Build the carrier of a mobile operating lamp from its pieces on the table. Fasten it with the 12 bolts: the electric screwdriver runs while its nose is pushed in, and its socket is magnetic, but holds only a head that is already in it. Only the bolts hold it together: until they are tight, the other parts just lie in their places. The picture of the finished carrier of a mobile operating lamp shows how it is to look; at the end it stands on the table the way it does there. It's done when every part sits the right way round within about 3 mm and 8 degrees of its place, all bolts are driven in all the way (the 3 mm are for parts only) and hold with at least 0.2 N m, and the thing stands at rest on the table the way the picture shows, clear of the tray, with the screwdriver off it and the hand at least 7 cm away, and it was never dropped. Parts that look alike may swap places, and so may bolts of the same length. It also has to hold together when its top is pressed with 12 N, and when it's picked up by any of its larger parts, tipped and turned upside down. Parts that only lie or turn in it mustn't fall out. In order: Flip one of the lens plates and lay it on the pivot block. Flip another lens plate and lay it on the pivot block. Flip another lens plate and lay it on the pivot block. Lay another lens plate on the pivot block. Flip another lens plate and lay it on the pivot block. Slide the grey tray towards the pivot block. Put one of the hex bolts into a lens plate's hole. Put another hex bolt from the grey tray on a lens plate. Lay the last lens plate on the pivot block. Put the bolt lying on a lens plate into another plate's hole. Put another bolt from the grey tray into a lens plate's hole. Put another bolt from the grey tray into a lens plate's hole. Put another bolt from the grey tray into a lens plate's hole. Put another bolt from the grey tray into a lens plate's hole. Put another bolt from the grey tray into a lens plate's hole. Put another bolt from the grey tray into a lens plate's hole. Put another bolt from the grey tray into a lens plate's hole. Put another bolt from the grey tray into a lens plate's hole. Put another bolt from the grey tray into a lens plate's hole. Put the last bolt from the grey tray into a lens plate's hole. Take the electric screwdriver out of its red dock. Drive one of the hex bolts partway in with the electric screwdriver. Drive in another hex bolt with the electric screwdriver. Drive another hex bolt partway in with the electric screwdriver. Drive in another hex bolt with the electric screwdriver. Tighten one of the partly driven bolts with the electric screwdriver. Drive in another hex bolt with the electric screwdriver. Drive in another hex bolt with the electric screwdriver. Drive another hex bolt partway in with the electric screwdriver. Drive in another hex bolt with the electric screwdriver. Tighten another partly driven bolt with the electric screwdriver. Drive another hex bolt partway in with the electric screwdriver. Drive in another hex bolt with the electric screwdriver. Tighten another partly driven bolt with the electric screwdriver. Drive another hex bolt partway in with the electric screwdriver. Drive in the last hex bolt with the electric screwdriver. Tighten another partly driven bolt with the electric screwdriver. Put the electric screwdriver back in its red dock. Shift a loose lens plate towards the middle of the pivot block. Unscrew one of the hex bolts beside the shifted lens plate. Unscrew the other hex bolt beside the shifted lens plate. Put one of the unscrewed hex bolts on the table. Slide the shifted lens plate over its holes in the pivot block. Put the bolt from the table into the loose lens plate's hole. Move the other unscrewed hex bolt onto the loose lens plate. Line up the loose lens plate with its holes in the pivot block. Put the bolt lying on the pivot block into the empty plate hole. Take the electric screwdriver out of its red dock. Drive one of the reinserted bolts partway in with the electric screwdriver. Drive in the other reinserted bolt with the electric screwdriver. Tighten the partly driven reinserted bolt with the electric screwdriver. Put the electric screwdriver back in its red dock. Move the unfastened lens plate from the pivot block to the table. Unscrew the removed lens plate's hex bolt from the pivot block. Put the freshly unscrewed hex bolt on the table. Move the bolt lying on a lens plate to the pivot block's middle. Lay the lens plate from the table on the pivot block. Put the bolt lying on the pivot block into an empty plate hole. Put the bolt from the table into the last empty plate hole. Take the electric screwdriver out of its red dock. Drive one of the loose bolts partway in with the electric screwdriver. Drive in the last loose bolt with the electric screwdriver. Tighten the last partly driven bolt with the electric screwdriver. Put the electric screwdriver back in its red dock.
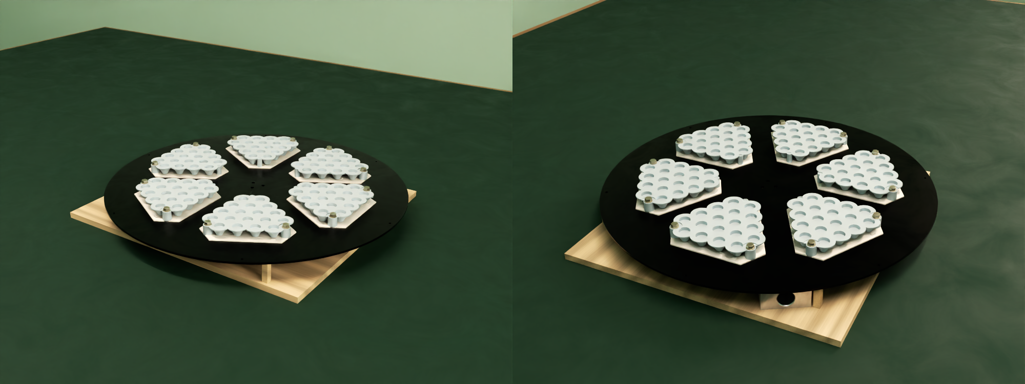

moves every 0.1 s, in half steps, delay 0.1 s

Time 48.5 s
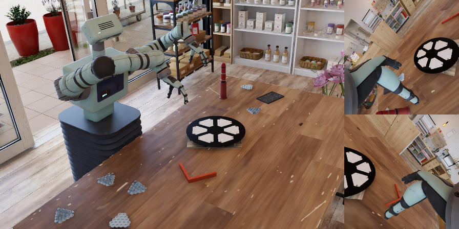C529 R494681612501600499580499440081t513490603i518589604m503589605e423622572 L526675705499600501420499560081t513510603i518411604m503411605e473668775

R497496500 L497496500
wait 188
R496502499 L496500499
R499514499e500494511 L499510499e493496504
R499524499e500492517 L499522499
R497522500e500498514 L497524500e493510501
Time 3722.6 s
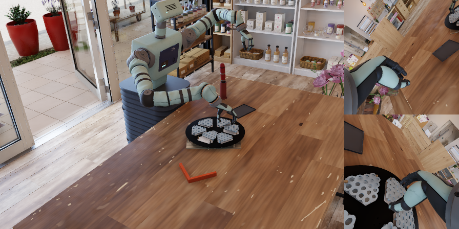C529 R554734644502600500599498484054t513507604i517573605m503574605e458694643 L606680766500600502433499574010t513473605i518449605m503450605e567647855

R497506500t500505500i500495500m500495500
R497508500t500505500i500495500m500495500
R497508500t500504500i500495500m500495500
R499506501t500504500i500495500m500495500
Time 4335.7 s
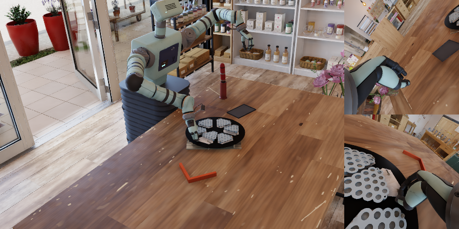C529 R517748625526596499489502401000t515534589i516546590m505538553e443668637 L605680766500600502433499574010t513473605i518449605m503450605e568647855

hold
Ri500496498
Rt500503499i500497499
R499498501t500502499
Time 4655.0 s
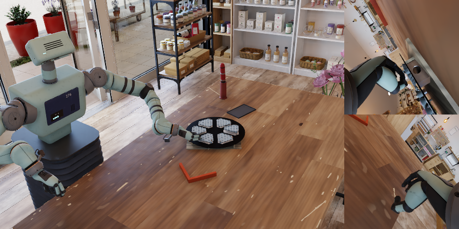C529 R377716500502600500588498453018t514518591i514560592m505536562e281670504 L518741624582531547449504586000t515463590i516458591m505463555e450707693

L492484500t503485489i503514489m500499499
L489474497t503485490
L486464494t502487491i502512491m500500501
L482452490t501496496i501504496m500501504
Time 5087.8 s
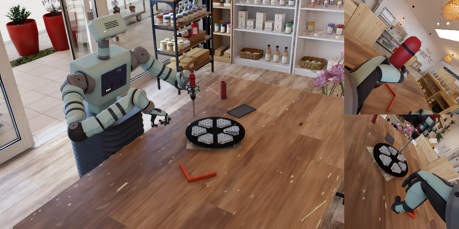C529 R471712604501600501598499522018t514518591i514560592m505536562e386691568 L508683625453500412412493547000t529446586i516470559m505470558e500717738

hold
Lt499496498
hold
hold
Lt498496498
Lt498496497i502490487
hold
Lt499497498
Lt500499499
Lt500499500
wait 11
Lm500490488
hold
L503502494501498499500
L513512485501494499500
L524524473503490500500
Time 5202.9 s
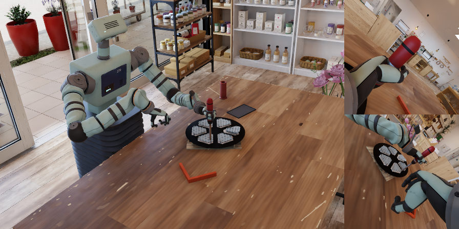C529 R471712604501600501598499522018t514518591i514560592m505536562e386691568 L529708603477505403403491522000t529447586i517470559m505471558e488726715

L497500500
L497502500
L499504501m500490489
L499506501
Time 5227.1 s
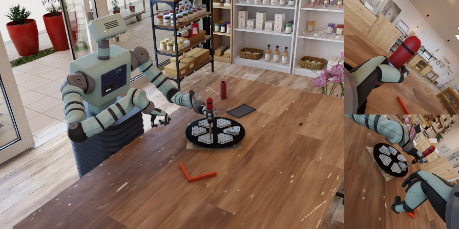C529 R471712604501600501598499522018t514518591i514560592m505536562e386691568 L529707603477505403403492522000t529447587i516470559m505471558e487726715

R490498490500508500500 L499486501
R479500479500516500500 L499474504
R468506464500524500500 L501460507
R459506456500528500500 L507452521500494500500
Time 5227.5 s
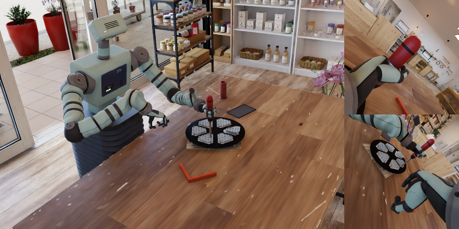C529 R467713599501600501599499510018t514518591i514560592m505536562e380690566 L529702604477505403403492522000t529447587i516470559m505471558e489725714

R458504454500532500500 L512454544501490501500
R458504454500534500500 L519464568500484500500e500508534
R461504451499532501500 L525478588500480500500
R461504449499532501500 L530486599501478499500
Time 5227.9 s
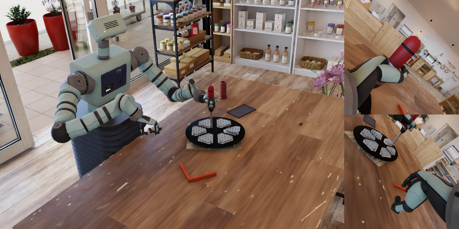C529 R459714587502600501599498485018t514518591i514560592m505536562e368687565 L534695618489505401401491511000t529447587i516470559m505471558e488728722

R461506449499534501500 L534490601501478499500
R461506451499532501500e460494502 L534490601500478500500
R462506453500530500500 L531492601500476500500
R469506463500524500500 L530490599500476500500e484514549
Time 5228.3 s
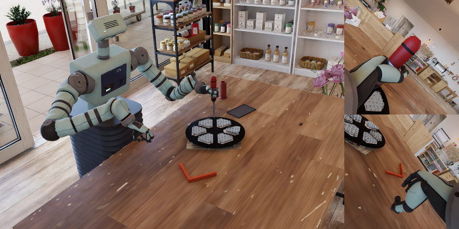C529 R451716576502600501592499461018t514518591i514560592m505536562e358684565 L541694640506505400401491493000t529447587i516470559m505471558e483732733

R479502476497516500500 L530488596500478500500
R489498486497510500500 L530488596500478500500
L531488598501476499500e485506542
L530490596501476499500
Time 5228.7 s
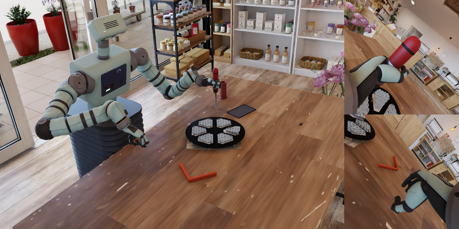C529 R448717572502600500589498454018t514518591i514560592m505536562e355683565 L549692662523505403403492476000t529447587i516470559m505471558e480734744

L529490598500476500500e485502542
L529488598500476500500
L529484595500476500500
L529484595500476500500e491496534
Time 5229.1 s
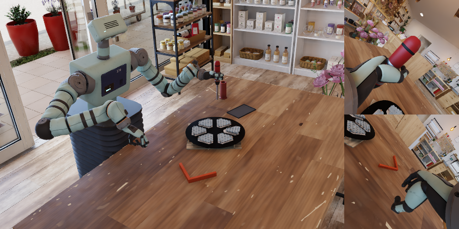C529 R448717572502600500589498454018t514518591i514560592m505536562e355683565 L555690683540505408409491460000t529447587i516470559m505471558e477734753

L529486598500476500500
L530488596500476500500m500490490
L532488595501476499500
L530488596501476499500e494490531
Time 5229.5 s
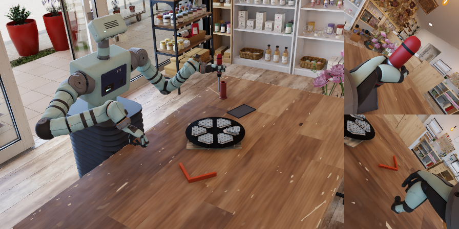C529 R448717572502600500589498454018t514518591i514560592m505536562e355683565 L562688705555504417417492445000t529447587i516470559m504471558e474733760

L530490599500476500500
L529490601500476500500
L530490599500476500500
L530490596501476501500e501488521
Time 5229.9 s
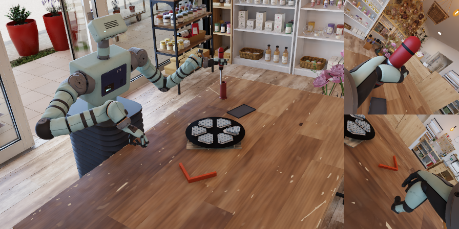C529 R448717572502600500589498454018t514518591i514560592m505536562e355683565 L569686727569504427428492431000t529447587i516470559m504471558e473731767

L529490592501476501500i502490488
L522490577500480500500
L514490551501486499500
L507492527501492499500
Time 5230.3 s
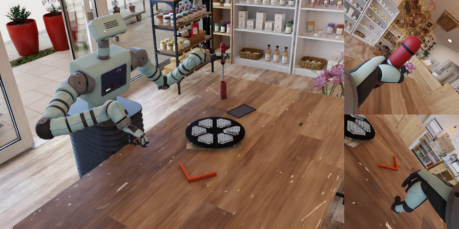C529 R448717572502600500589498454018t514518591i514560592m505536562e355683565 L574685743578504437438492422000t529447587i517470559m504471558e473729770

L501494510500496500500
hold
L499496501501498501500
hold
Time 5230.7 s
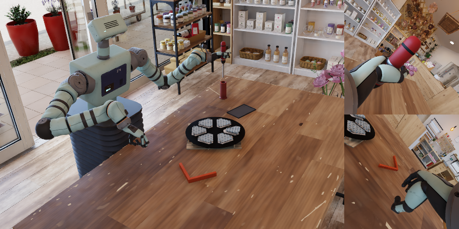C529 R448717572502600500589498454018t514518591i514560592m505536562e355683565 L575685745579504439439492421000t529447587i517470559m504471558e473729770

hold
hold
hold
hold
hold
hold
hold
hold
hold
hold
hold
hold
hold
hold
hold
hold
hold
hold
hold
hold
Li501490487m501490489
hold
hold
hold
hold
hold
hold
hold
hold
Lm500490490
hold
hold
hold
Li502490488
hold
hold
hold
hold
hold
hold
Lm500490489
hold
hold
hold
hold
hold
hold
hold
hold
hold
hold
hold
hold
hold
hold
hold
hold
hold
hold
hold
Lm500490490
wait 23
Lm500490489
hold
hold
hold
L496496501e500498506
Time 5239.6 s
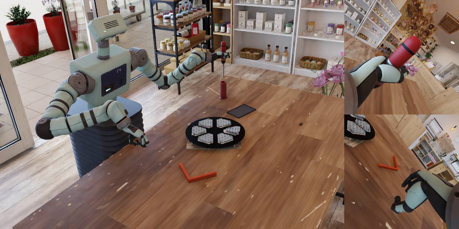C529 R448717572502600500589498454018t514518591i514560592m505536562e355683565 L575685745579504439439492421000t529447587i517470559m504471558e473729770

L497504500
L496512499500500500500
L493524499
L493532499
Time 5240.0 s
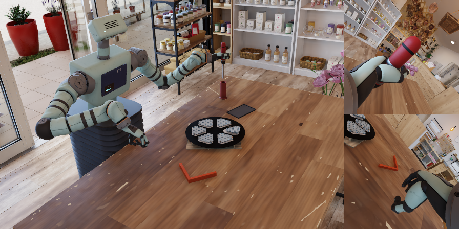C529 R448717572502600500589498454018t514518591i514560592m505536562e355683565 L575687745579504439439492421000t529447587i517470559m504471558e471730769

L494534500500500500500
L496534501
L497534500e480510497
L499534499
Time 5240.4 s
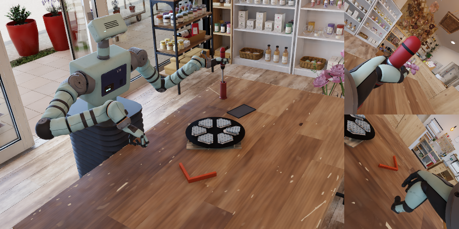C529 R448717572502600500589498454018t514518591i514560592m505536562e355683565 L574696744579504439439492421000t529447587i517470559m504471558e466733768

L500534500
L499534501
L497530503m501490490
L499530501500500500500
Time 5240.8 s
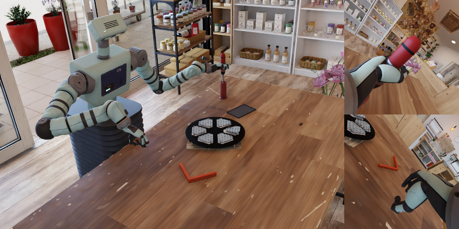C529 R448717572502600500589498454018t514518591i514560592m505536562e355683565 L574704744579504439439492421000t529447587i517470559m504471558e462736766

L500532503
L499530501
L499522501
L497512500
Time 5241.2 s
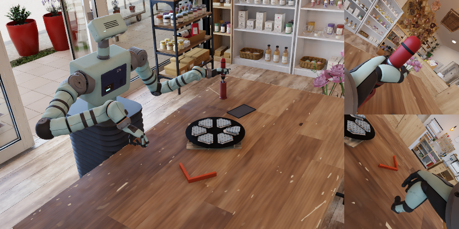C529 R448717572502600500589498454018t514518591i514560592m505536562e355683565 L575712745579503439439492421000t529447587i517470559m505471558e459738764

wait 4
Lm500490489
hold
L497498500
L497500500
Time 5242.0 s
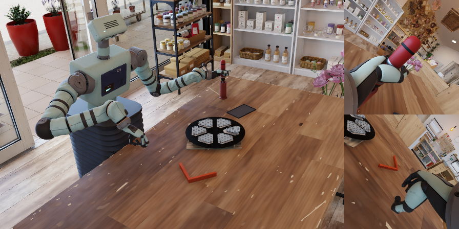C529 R448717572502600500589498454018t514518591i514560592m505536562e355683565 L574713745579503439439492421000t529447587i517470559m505471558e459738764

L496502501e500500506
L496504501
L499506501
L499506501i501490487
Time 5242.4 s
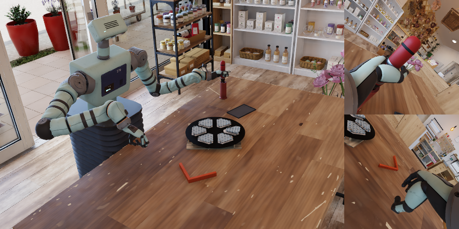C529 R448717572502600500589498454018t514518591i514560592m505536562e355683565 L574715745579503439439492421000t529447587i517470559m505471558e458738764

L497504500
L497504500m500490490
L499496501
hold
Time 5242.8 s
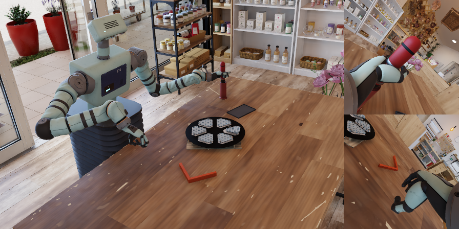C529 R448717572502600500589498454018t514518591i514560592m505536562e355684565 L574716745579504439439492421000t529447587i516470559m505471558e458738764

L499496501
hold
hold
hold
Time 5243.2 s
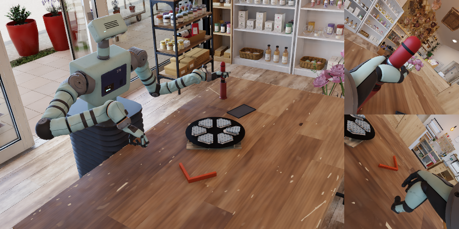C529 R448717572502600500589498454018t514518591i514560592m505536562e355683565 L574716745579504439439492421000t529447587i516470559m505471558e458738764

hold
Li502490488
hold
hold
hold
hold
hold
hold
hold
hold
hold
hold
hold
Lm500490489
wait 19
L499494501
hold
L500494500
L500496500
L500500500
